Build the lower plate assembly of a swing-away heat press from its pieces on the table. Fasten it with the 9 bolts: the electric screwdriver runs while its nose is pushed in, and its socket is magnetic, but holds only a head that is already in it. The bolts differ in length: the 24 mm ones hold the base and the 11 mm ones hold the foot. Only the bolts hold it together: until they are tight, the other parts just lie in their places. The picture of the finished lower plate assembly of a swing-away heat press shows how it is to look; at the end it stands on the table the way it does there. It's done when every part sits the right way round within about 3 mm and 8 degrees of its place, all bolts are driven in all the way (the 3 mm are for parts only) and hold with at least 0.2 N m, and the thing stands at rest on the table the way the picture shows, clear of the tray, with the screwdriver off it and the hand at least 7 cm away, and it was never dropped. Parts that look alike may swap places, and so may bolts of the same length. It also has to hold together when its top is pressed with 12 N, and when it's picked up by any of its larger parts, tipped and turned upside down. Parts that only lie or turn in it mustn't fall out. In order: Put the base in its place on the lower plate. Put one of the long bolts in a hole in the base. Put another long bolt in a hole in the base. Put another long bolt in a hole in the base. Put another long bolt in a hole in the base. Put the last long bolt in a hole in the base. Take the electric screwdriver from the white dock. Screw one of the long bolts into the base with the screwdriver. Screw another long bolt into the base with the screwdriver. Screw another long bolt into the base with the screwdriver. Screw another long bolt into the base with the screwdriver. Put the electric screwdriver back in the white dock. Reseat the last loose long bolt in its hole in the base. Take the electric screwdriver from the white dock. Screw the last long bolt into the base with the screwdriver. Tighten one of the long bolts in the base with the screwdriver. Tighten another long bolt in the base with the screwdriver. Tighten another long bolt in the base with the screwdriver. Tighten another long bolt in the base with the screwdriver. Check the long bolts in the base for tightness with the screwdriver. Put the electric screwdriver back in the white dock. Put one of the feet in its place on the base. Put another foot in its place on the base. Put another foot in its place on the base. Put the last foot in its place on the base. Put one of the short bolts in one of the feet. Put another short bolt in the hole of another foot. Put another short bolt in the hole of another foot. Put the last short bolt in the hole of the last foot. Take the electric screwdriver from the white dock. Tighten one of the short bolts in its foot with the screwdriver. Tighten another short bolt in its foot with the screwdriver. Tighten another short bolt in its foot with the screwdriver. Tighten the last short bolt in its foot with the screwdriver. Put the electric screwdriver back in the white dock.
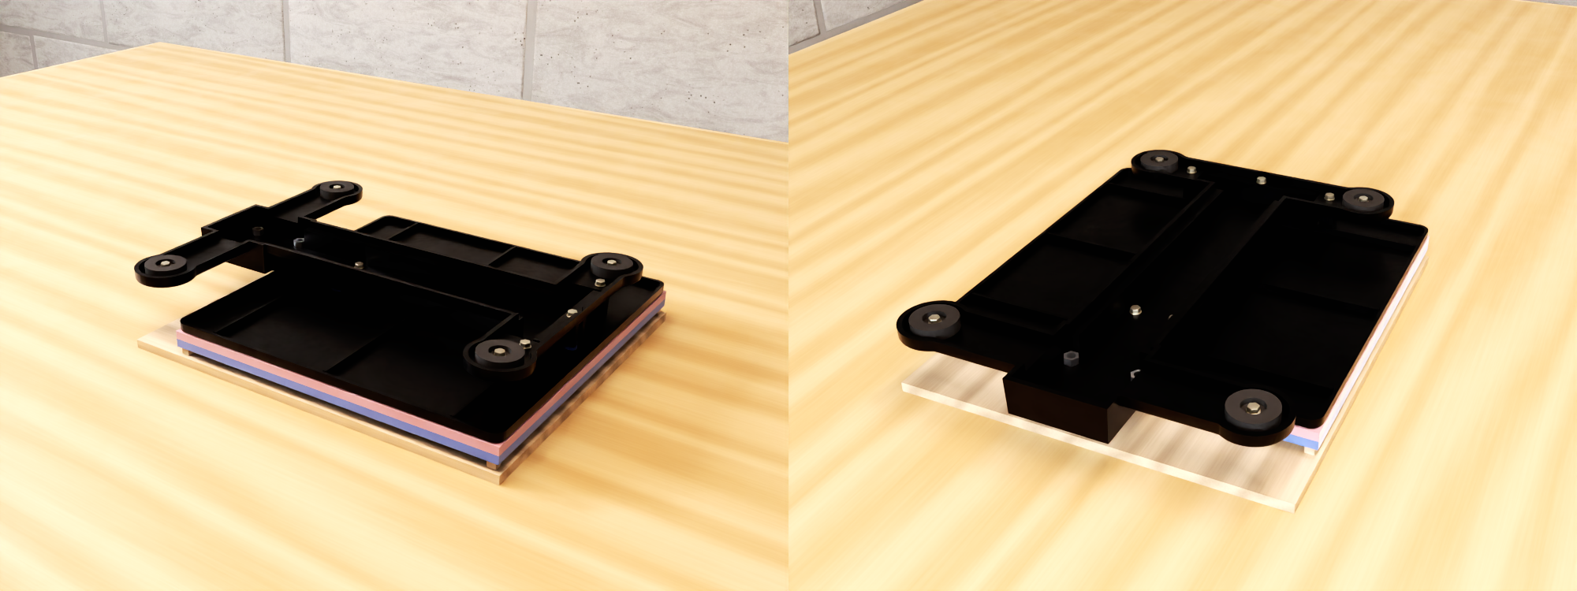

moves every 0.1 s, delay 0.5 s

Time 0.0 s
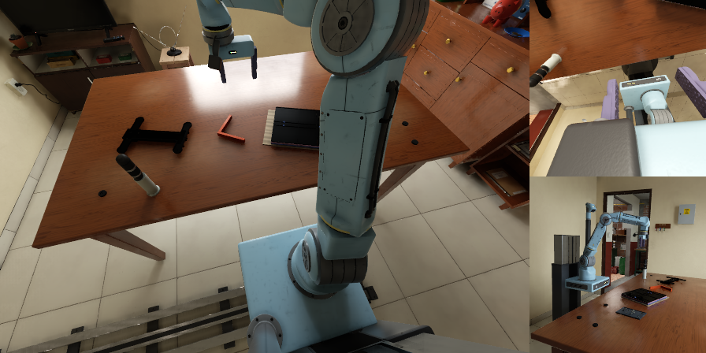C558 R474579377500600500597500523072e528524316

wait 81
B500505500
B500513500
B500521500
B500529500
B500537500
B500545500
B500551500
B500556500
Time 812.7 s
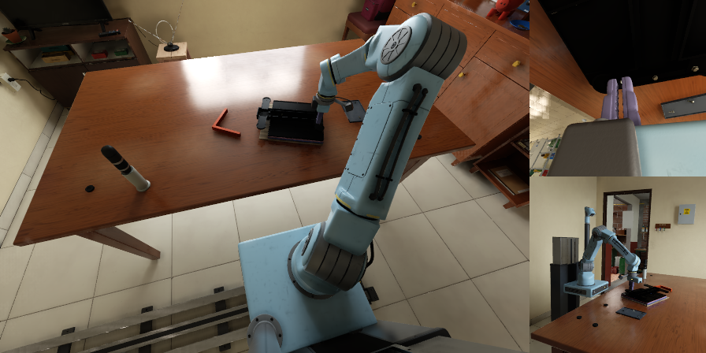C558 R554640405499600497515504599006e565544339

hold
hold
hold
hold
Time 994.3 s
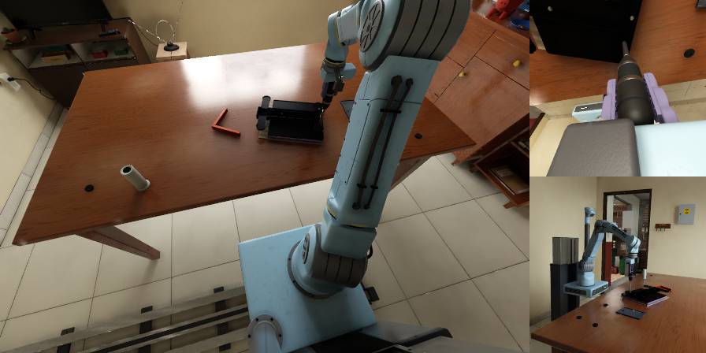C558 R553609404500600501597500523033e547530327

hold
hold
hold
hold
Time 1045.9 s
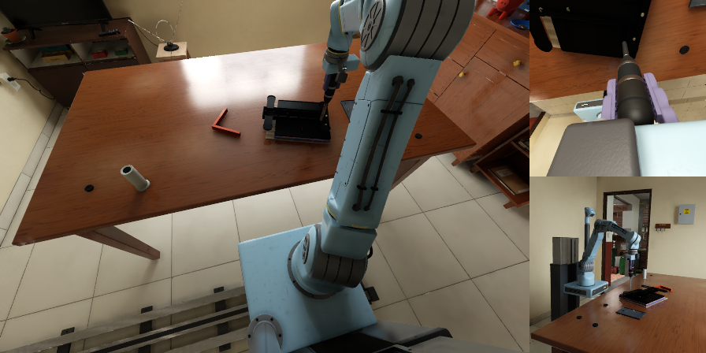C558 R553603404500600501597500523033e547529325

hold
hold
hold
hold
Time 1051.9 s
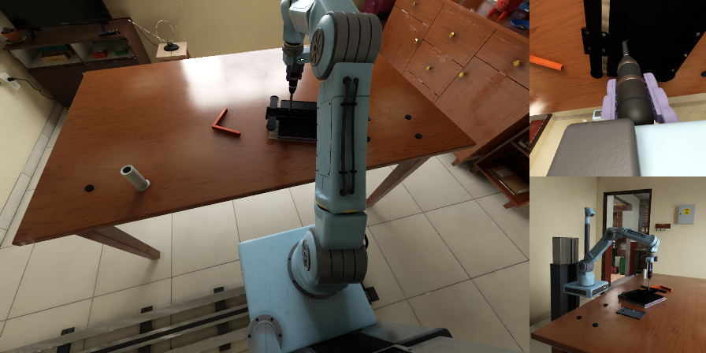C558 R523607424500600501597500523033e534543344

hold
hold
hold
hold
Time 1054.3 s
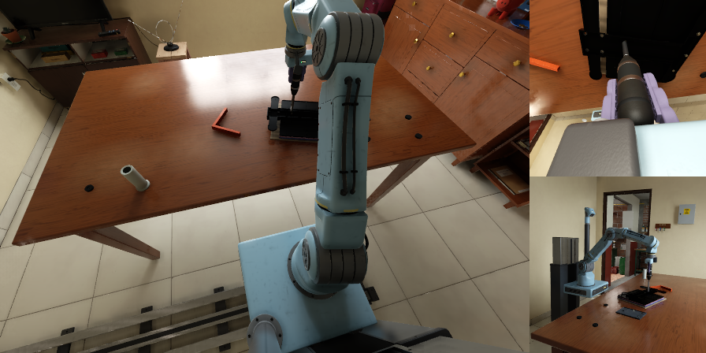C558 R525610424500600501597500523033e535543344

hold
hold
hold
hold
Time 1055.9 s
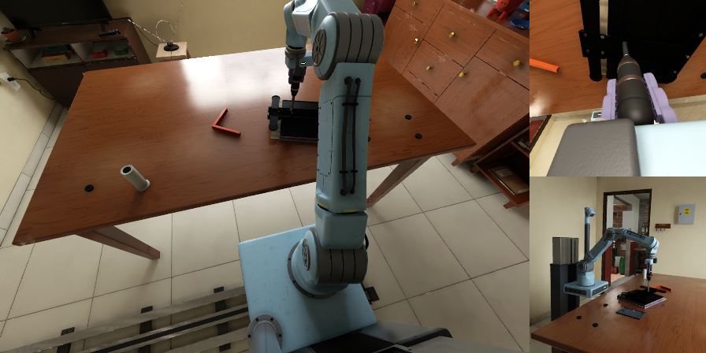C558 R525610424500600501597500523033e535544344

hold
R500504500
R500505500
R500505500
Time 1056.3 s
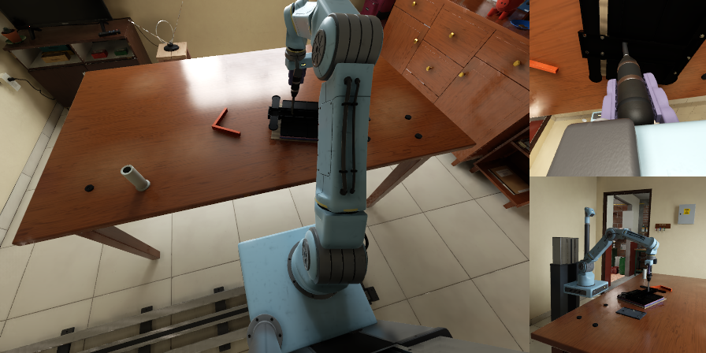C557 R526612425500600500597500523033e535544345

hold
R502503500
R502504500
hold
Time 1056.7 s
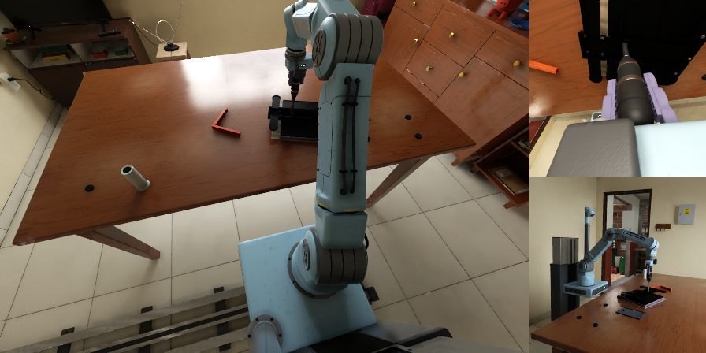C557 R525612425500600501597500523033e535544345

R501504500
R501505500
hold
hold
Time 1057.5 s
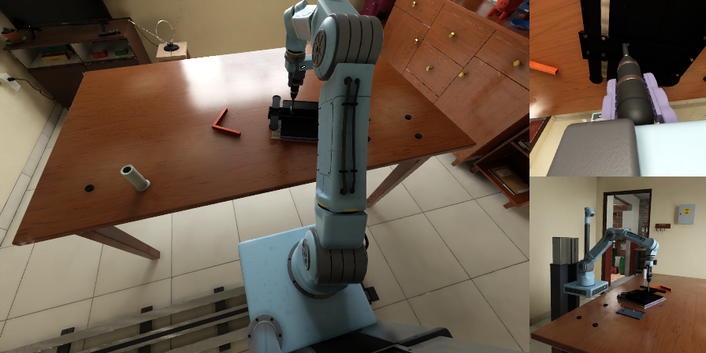C557 R525613425499600501597501523033e535544345

hold
hold
hold
hold
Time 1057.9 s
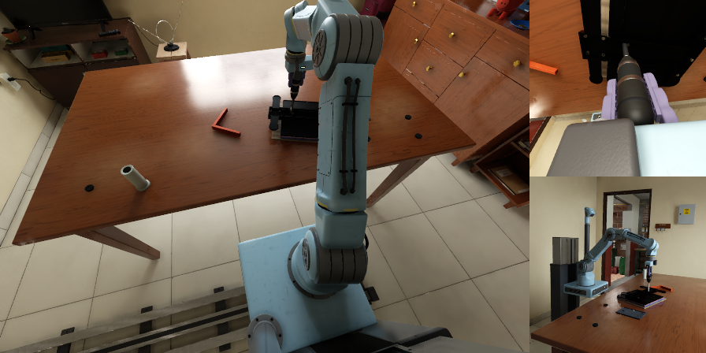C557 R525613425499600501597501523033e536544345

hold
hold
R501505500
hold
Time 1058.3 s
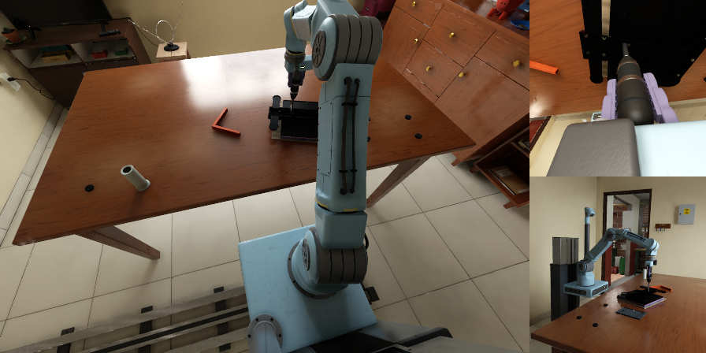C557 R525613425499600500597501523033e535545346

hold
hold
hold
R502506500
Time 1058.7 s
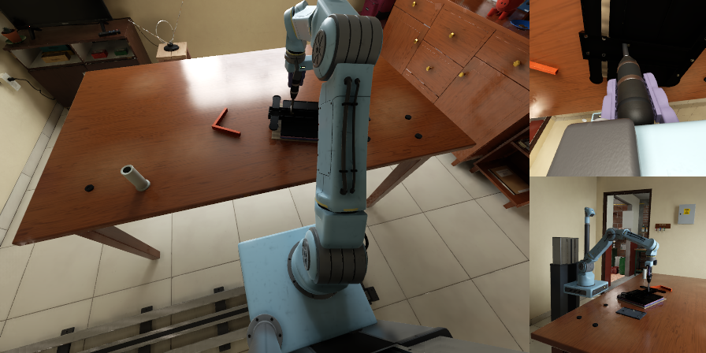C557 R525613425499600501597501523033e535545346

hold
hold
hold
R501505501
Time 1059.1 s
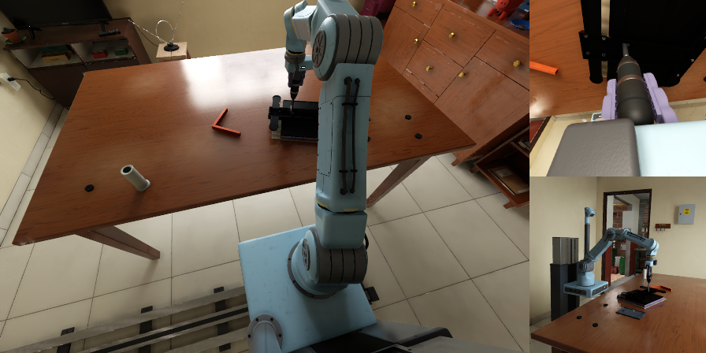C557 R525614425499600501597500523033e535544346

hold
hold
hold
R501506500
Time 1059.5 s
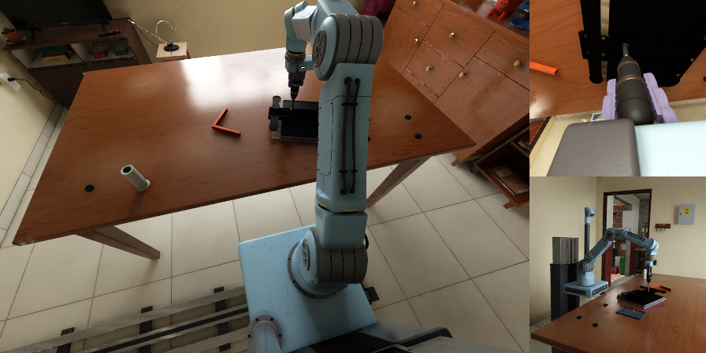C557 R525614425499600501597500523033e535544345

hold
hold
R501505501
hold
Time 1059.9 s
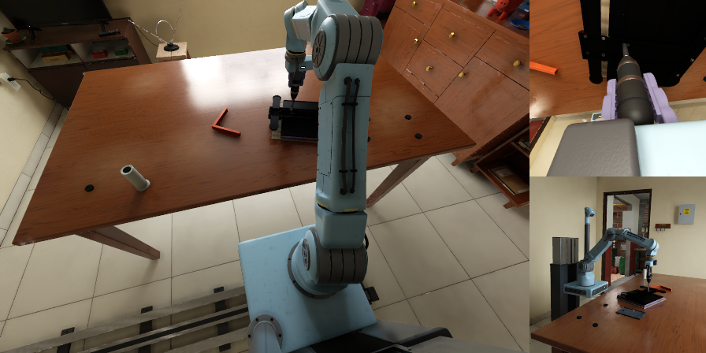C557 R526614425500600500597500523033e535545346

hold
hold
R500506500
hold
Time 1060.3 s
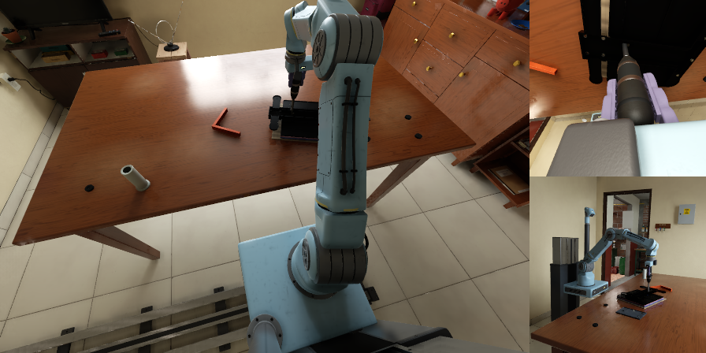C557 R525614425500600501597500523033e535544346

hold
hold
hold
hold
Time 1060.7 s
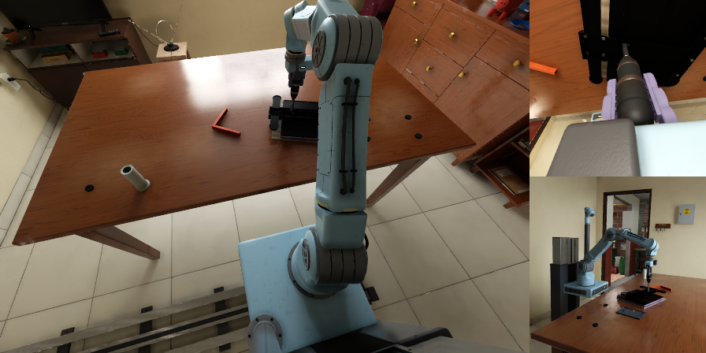C557 R526614425500600501597500523033e535544346

hold
hold
R500505501
hold
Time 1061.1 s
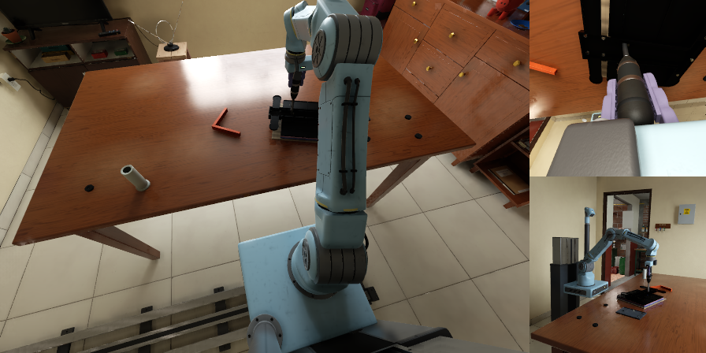C557 R525614425500600501597500523033e535544346

hold
hold
R501506500
hold
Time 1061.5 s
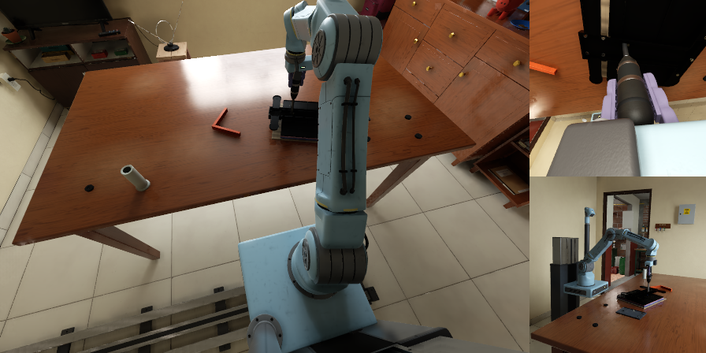C557 R525614425500600501597500523033e535544346

R501505501
hold
hold
hold
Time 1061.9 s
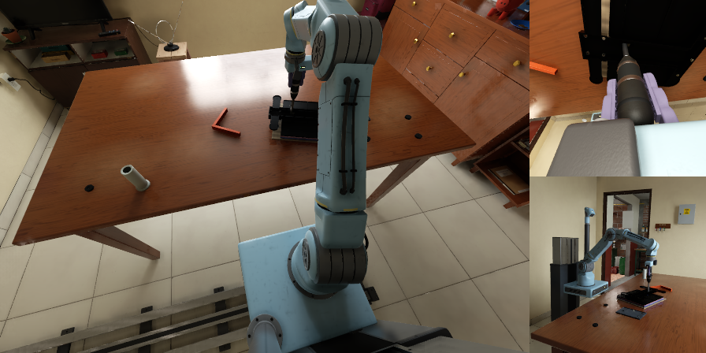C557 R525614425500600501597500523033e535544346

R501506500
hold
hold
hold
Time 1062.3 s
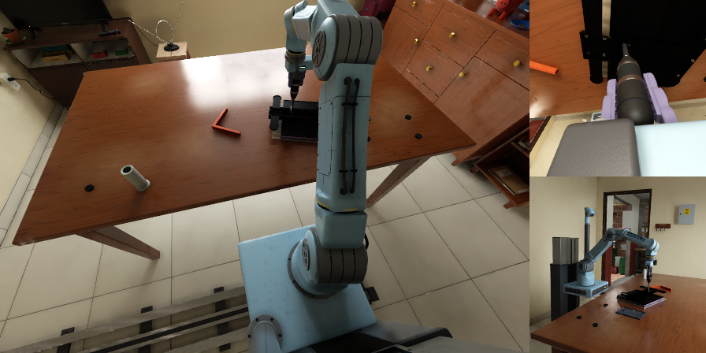C557 R526613425499600500597501523033e536545346

hold
hold
hold
hold
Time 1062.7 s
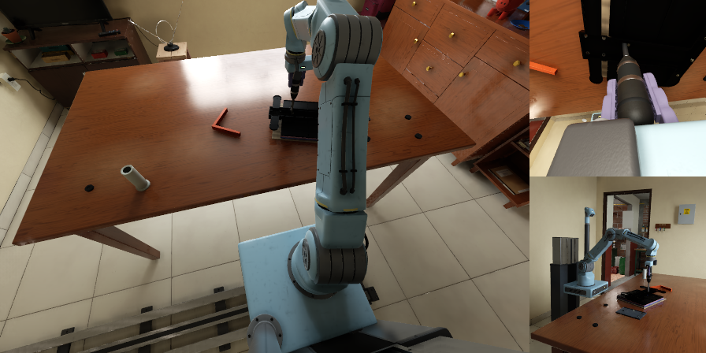C557 R525614425500600501597500523033e535544346

Re494501501
hold
hold
hold
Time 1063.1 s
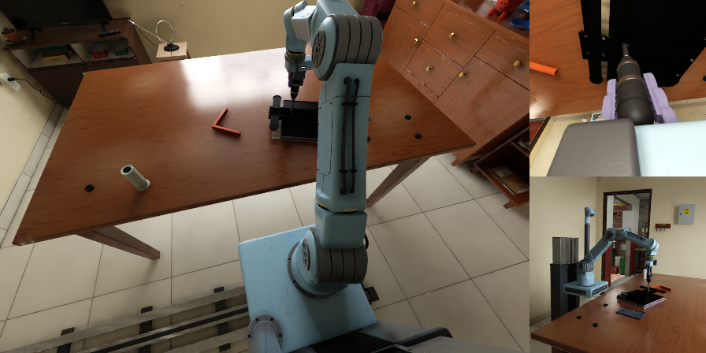C557 R525614425500600501597500523033e535544346

hold
R501505501
hold
hold
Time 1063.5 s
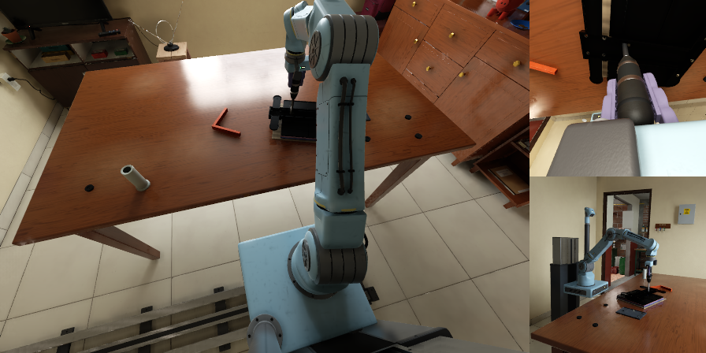C557 R525614425499600501597501523032e534544345

R501506500
hold
hold
R500505501
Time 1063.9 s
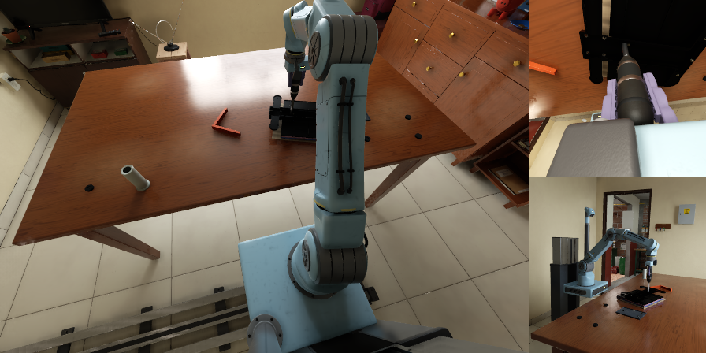C557 R525614425500600500597500523032e534545346

hold
hold
hold
hold
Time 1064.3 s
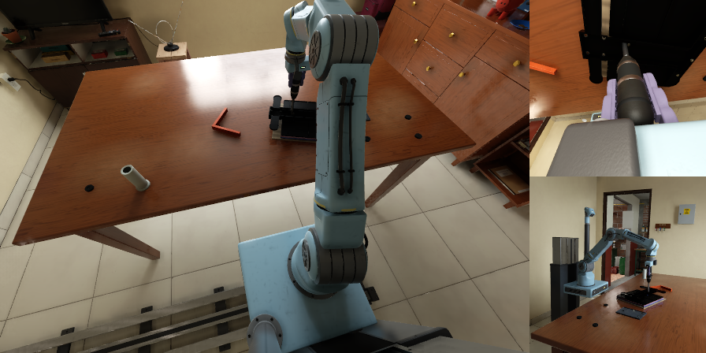C557 R525614425500600501597500523032e534544345

R501506500
hold
hold
hold
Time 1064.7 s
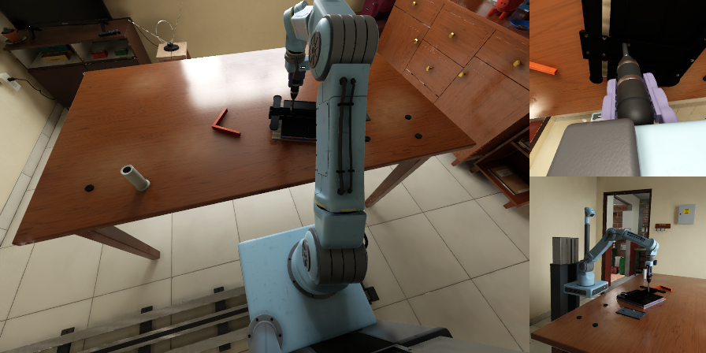C557 R525614425500600500597500523032e534544345

R500506501
hold
hold
R500505501
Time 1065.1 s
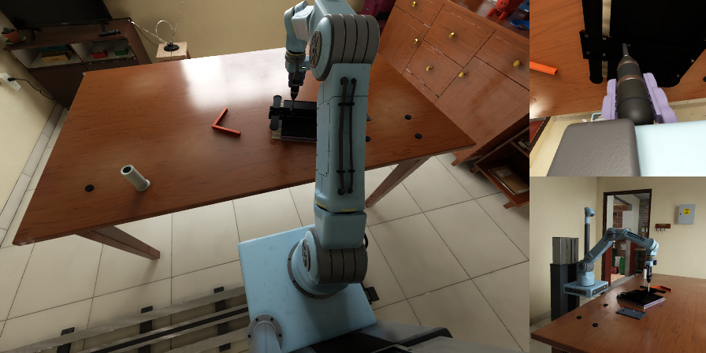C557 R526614425500600501597500523032e534544345

hold
hold
hold
hold
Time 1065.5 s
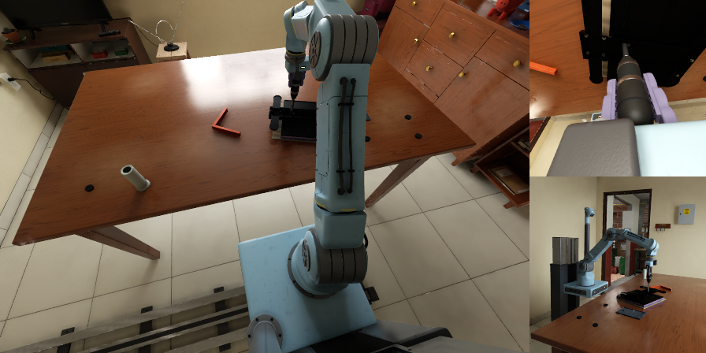C557 R525614425500600501597500523032e534544345

hold
hold
hold
R501506500
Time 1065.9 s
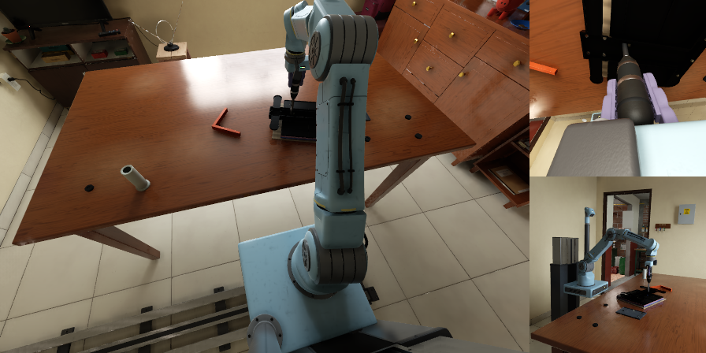C557 R525614425500600501597500523032e534544346

hold
hold
hold
hold
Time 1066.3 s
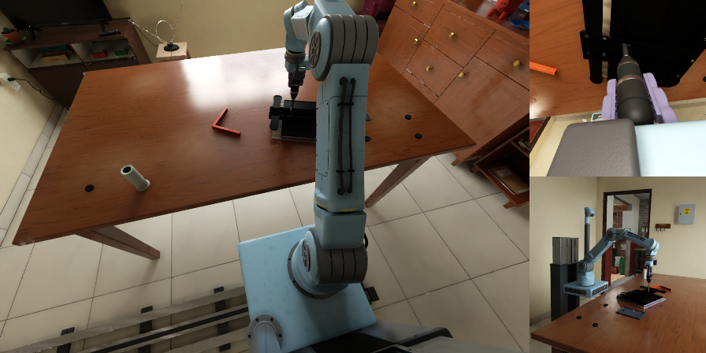C557 R525614425500600501597500523032e534545346

R500505500
hold
hold
hold
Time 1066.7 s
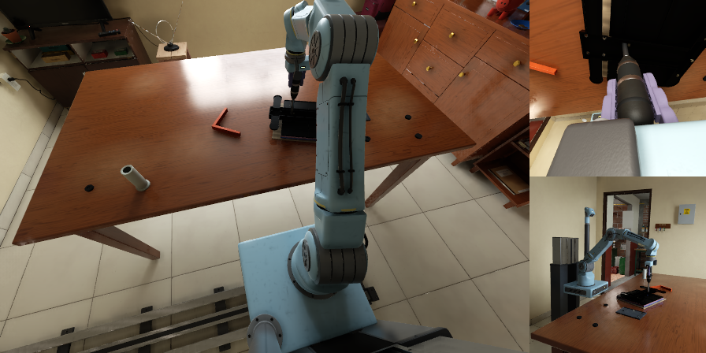C557 R526614425500600501597500523032e534544345

hold
hold
hold
hold
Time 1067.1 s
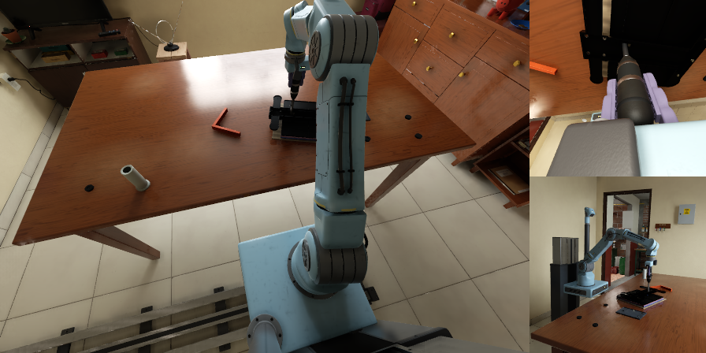C557 R525614425500600501597500523032e534544345

hold
hold
hold
hold
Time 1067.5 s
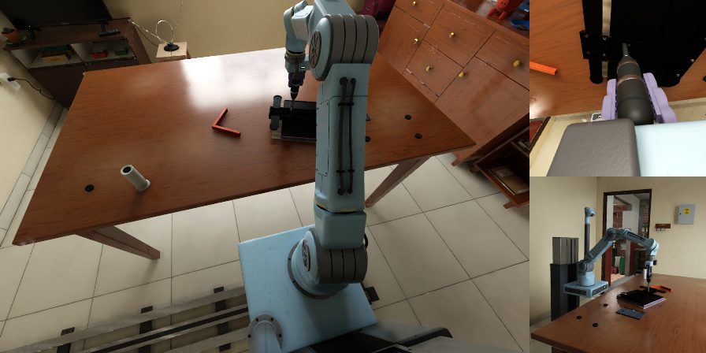C557 R525614425500600501597500523032e534544345

hold
hold
hold
hold
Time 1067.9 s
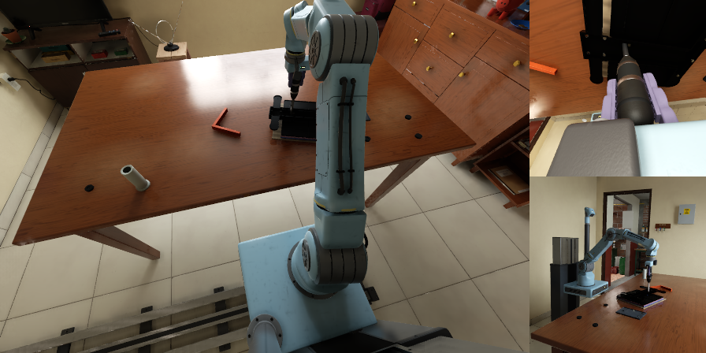C557 R525614425500600501597500523032e534544345

hold
hold
R501506501
hold
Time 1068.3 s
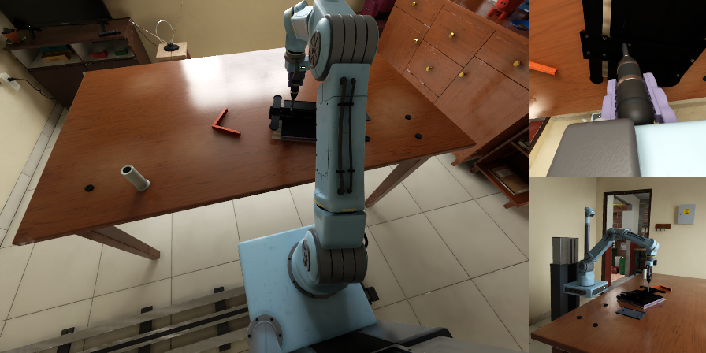C557 R525614425500600501597500523032e534544345

R500505500
R500505500
hold
hold
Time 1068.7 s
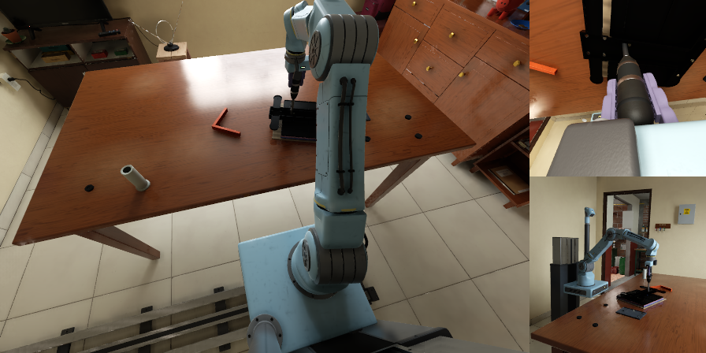C557 R526614425500600501597500523032e534544345

hold
hold
hold
hold
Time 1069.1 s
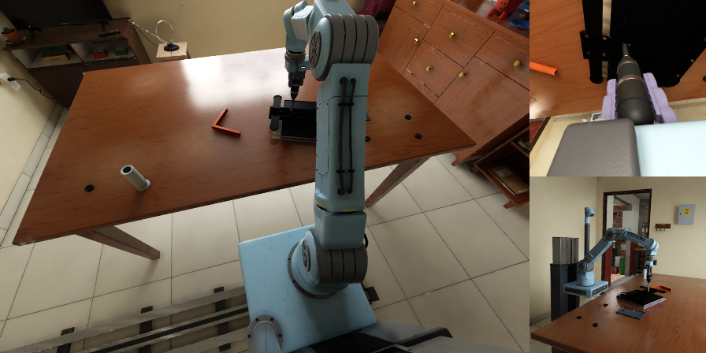C557 R525614425500600501597500523032e534544345

hold
hold
hold
hold
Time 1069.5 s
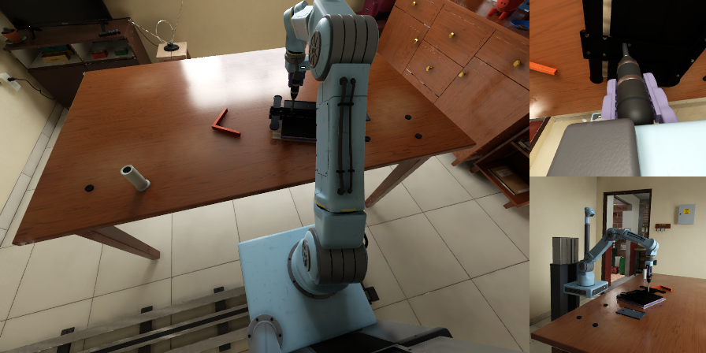C557 R525614425500600501597500523032e534544345

hold
R501506501
hold
hold
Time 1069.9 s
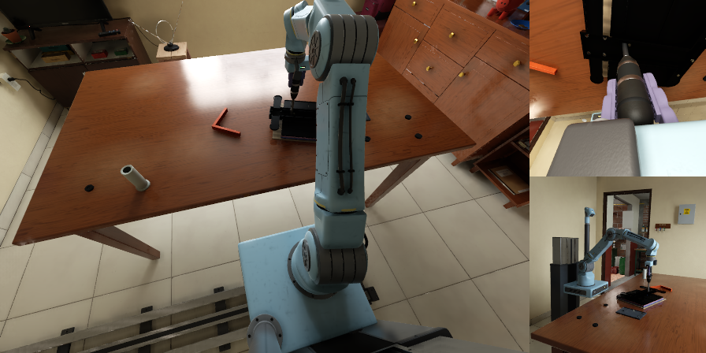C557 R525614425500600500597500523032e534544345

R500505500
hold
hold
hold
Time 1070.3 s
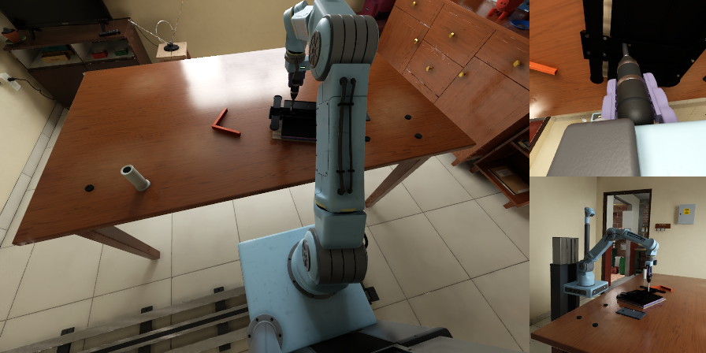C557 R526614425500600501597500523032e534544345

hold
R501506500
hold
R501505500
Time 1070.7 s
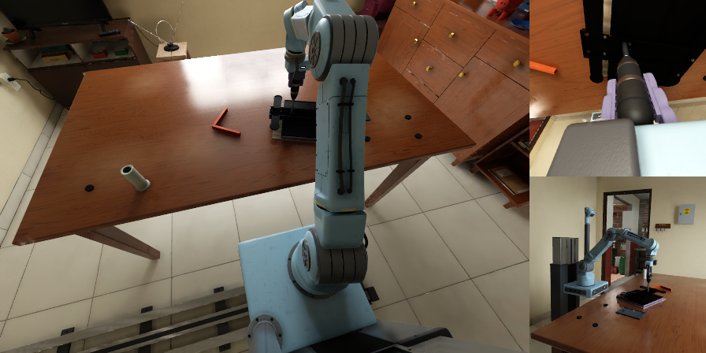C557 R525614425500600501597500523032e534544345

hold
hold
hold
hold
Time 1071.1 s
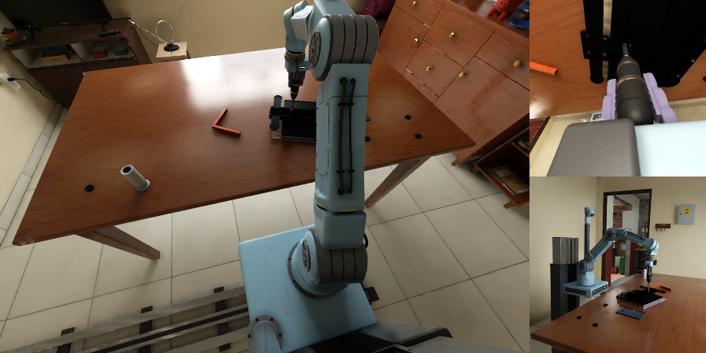C557 R525614425500600501597500523032e534544345

hold
hold
hold
R500506501
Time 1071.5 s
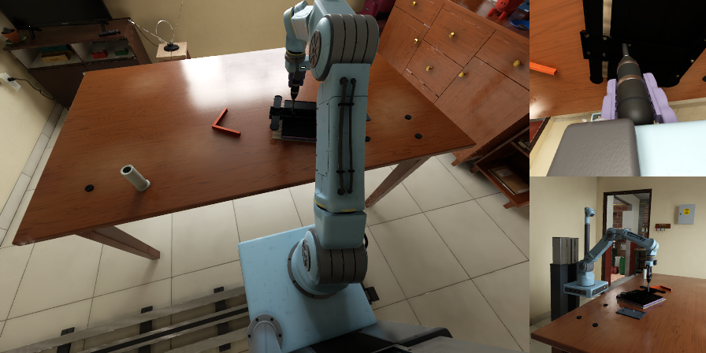C557 R526614425500600500597500523032e534544345

hold
hold
R501505500
hold
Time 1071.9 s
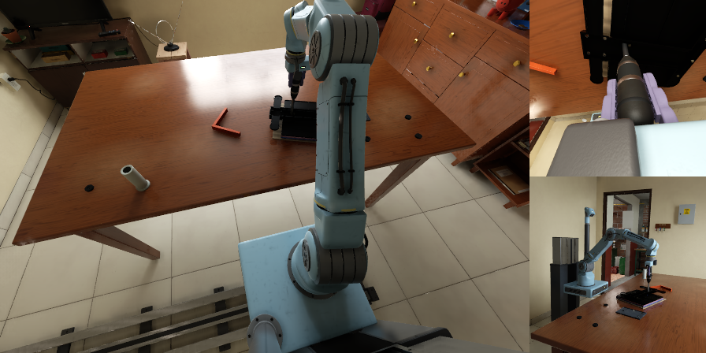C557 R526614425500600501597500523032e534544345

hold
hold
R500506500
hold
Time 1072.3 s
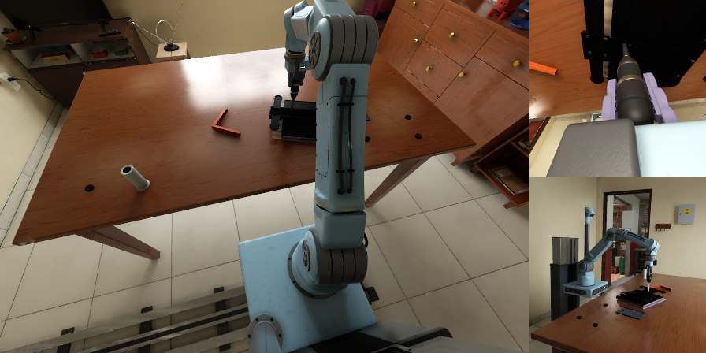C557 R525614425500600501597500523032e534544345

hold
hold
R501505500
hold
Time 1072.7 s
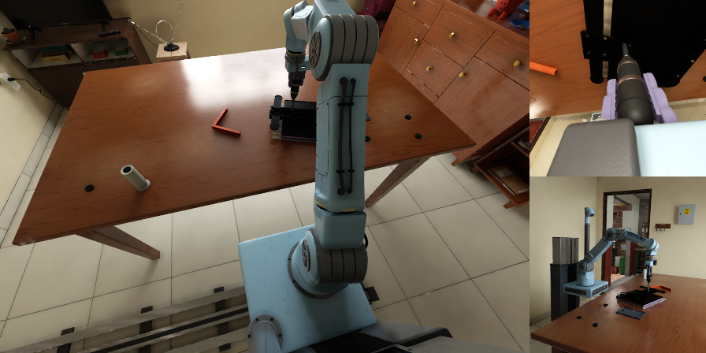C557 R525614425500600501597500523032e534544345

hold
hold
hold
hold
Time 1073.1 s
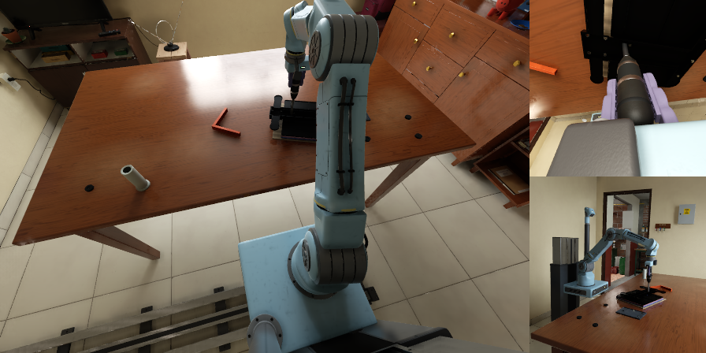C557 R525613425500600501597500523032e534544345

hold
hold
R500506500
hold
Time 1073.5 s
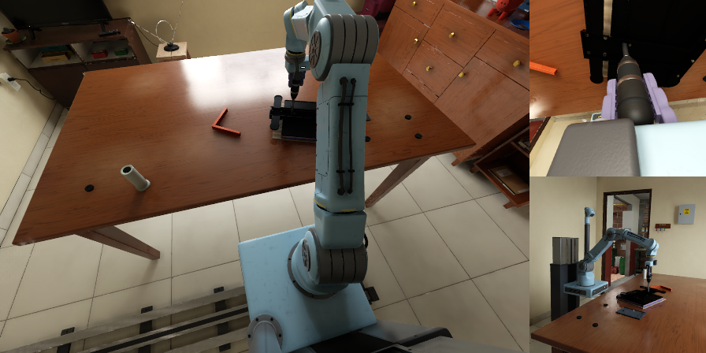C557 R525614425500600501597500523032e534544345

hold
Re487502501
hold
R499502500
